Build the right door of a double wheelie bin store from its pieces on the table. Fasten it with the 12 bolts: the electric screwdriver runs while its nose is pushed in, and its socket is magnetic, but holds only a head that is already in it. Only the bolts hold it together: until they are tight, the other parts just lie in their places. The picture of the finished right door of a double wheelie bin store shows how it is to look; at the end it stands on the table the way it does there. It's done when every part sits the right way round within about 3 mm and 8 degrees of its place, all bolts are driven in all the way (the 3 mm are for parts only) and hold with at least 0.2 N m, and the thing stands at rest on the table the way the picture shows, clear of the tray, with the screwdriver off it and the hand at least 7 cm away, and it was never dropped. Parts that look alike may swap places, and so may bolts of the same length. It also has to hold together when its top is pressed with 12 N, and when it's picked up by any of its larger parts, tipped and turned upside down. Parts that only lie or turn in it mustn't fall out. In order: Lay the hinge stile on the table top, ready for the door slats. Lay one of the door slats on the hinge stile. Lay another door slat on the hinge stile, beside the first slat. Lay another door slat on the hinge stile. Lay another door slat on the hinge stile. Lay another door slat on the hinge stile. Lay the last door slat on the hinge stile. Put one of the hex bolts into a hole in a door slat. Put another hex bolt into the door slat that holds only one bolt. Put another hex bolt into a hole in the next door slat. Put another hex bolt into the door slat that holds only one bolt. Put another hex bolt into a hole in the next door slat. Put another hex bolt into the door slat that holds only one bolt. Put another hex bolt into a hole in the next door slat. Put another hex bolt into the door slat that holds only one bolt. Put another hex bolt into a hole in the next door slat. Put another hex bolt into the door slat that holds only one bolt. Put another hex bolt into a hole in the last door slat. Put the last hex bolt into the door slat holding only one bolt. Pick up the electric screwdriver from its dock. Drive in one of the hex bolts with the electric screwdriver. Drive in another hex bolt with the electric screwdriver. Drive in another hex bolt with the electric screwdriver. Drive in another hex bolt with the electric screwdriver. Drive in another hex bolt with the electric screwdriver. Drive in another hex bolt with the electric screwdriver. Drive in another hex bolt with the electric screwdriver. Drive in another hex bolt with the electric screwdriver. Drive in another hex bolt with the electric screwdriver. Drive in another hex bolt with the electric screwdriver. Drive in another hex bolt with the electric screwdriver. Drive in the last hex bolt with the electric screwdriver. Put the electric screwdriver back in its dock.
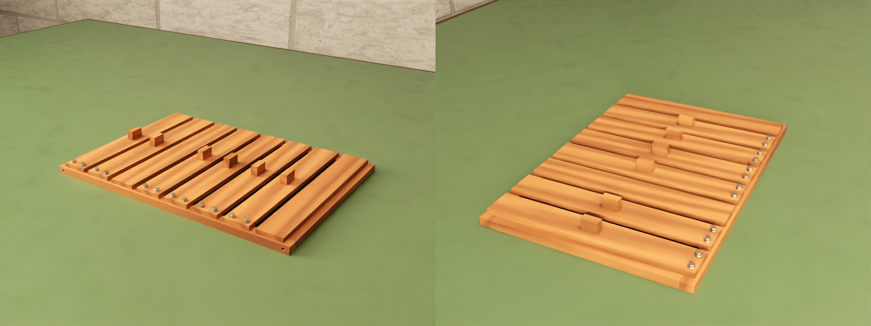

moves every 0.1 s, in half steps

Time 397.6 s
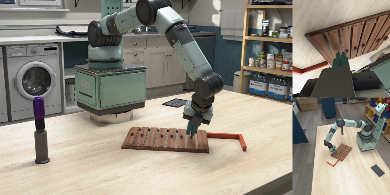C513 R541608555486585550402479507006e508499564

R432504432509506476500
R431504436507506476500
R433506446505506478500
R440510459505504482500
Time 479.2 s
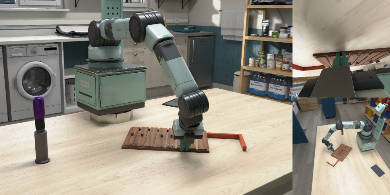C513 R535616540497582557400501494006e501514556

hold
hold
hold
R500500500500500500514
R502498500500500500504
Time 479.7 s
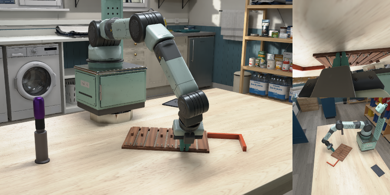C513 R535616540497582557400501494006e501514556

R504498500
hold
hold
hold
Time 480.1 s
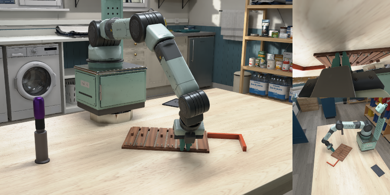C513 R536616540497582557400501494010e502514556

hold
hold
hold
hold
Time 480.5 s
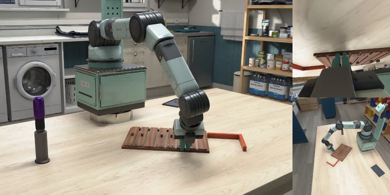C513 R536616540497582557400501494010e502514556

hold
hold
hold
hold
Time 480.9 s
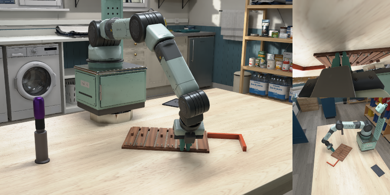C513 R536616540497582557400501494010e502514556

hold
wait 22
R500498500
R500494500
R500488500
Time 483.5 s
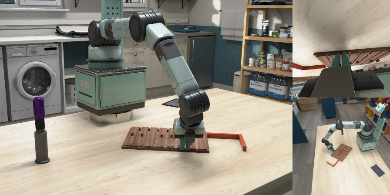C513 R536615540497582557400501494010e502513557

R504480498500496500500
R512472505502488498500
R527472520506474492500
R538478536509460488500
